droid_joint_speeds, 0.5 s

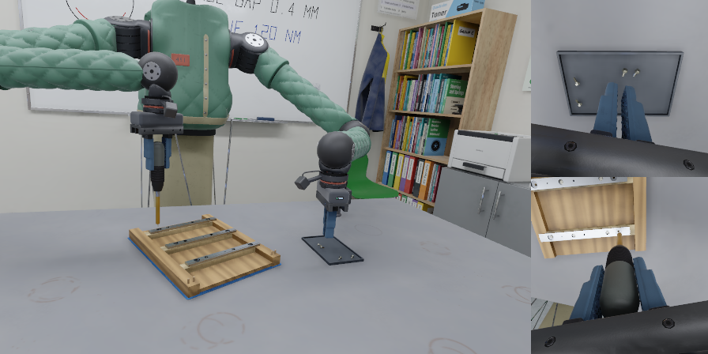R joints 68 45 -80 119 -107 92 42, 650 -135 195, 0 0 -100, 50 -87 1, 31. L joints 45 41 -55 95 56 -94 120, 787 269 51, 0 3 -100, -98 21 1, 7. Torso joints 754. Camera 1452 -152 362, -91 33 -23, 33 94 7

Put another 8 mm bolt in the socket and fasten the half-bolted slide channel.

[-0.02, -0.01, -0.01, -0.01, -0.02, -0.01, 0.00, 1.00, 0.00, 0.00, 0.00, 0.00, 0.00, 0.00, 0.00, 0.92, 0.000]
